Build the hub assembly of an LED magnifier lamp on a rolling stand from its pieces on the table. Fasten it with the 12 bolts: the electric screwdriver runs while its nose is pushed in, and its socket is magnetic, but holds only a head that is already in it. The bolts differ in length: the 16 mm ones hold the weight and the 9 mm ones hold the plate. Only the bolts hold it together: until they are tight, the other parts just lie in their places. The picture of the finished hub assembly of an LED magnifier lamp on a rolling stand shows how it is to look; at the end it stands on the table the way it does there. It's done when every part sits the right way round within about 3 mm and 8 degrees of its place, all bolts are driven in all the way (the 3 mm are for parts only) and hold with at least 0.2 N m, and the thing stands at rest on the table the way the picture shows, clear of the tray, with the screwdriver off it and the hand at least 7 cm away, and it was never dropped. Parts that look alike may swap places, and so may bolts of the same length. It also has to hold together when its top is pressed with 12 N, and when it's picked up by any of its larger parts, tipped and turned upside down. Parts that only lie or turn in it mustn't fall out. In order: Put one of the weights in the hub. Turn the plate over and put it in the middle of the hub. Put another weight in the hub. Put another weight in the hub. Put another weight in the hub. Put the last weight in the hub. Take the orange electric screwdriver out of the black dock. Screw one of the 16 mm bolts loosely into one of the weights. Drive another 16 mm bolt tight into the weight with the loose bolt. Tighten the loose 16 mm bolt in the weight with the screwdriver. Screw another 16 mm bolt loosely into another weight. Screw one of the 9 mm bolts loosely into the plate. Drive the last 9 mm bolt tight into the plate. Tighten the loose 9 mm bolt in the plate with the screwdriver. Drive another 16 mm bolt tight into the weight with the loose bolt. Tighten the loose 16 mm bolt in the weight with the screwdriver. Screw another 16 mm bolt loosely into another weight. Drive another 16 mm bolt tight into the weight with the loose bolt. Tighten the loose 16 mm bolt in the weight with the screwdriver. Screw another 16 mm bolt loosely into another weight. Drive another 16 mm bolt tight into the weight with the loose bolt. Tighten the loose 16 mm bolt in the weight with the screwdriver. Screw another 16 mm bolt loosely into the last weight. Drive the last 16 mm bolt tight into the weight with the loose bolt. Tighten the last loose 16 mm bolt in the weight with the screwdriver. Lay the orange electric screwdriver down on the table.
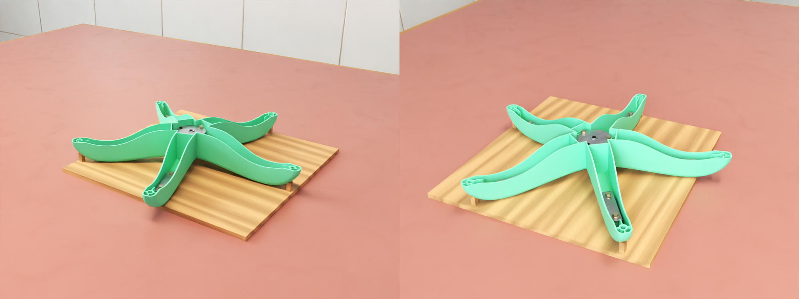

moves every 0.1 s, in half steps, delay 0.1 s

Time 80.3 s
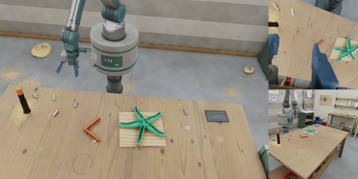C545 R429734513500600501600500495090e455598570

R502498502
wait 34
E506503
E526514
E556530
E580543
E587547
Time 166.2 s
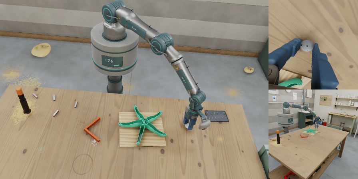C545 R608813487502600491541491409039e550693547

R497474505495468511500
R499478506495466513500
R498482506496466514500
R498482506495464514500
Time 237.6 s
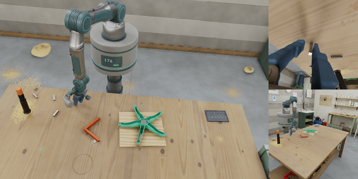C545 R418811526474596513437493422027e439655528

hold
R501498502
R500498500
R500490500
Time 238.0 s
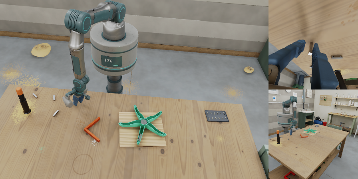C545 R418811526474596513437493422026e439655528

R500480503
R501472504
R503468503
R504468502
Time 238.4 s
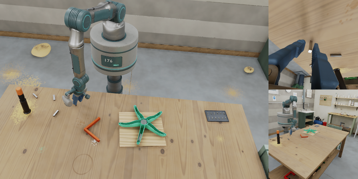C545 R417809526474596513437493422026e439652529

R503470500
R501478502
hold
hold
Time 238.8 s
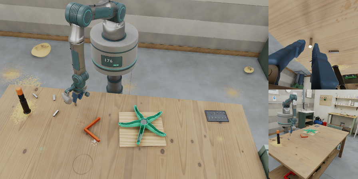C545 R418803526474596513438493422026e440646531

hold
hold
hold
R503494503501494502500
R503488503503484503500
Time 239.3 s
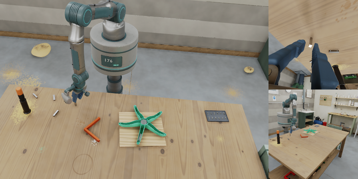C545 R418802526474596513438493422026e440646531

R505484503504474502500
R507486502504468502500
R507486503506464501500
R505486504506464503500
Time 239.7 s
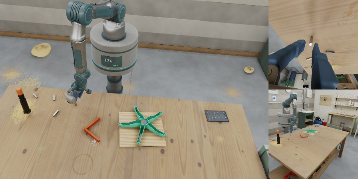C545 R418800526470595510454495411026e442644531

R504488505505464502500
R504490505505464502500
R504490505505464503500
R505492503504464501500
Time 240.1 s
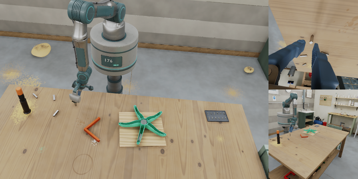C545 R419798526467594507476498403026e444642531

R505494505504464501500
R505494506504464502500
R504494506504464500500
R504496504504464500500
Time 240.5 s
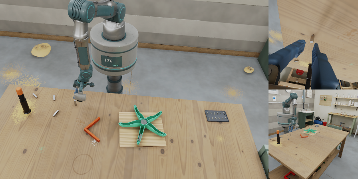C545 R420797527465594500505502400026e444641532

R503498506504464498500
R505500505502464498500
R505500505502464498500
R505500506501464498500
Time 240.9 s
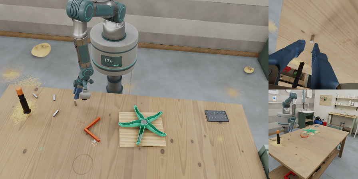C545 R420797527467594493531504405026e442641533

R504502506501464496500
R504504506500464496500
R503508506500464496500
R502510504499464494500
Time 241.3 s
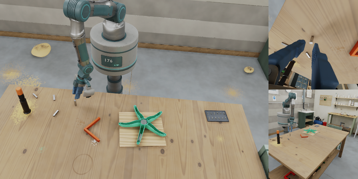C545 R421798528472595486555504416026e438642534

R502512504496468495500
R502512504497472495500
R503512506497476494500
R501512504497480494500
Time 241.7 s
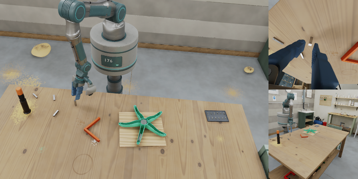C545 R421801529480596479572500431026e431644536

R501510504497486497500
hold
hold
hold
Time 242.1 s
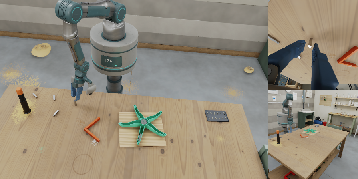C545 R421803529483596476578498437026e427647538

hold
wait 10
R501500502
R498506501
R497512500
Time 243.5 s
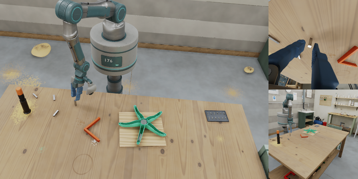C545 R421803529483596476578498437026e427647537

R497516500
R500516503
R501518504
R501520502
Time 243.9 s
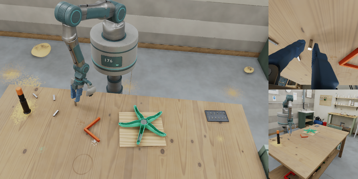C545 R420807529483596476578498437026e426650537

R501522502
R501516502
R501506502
hold
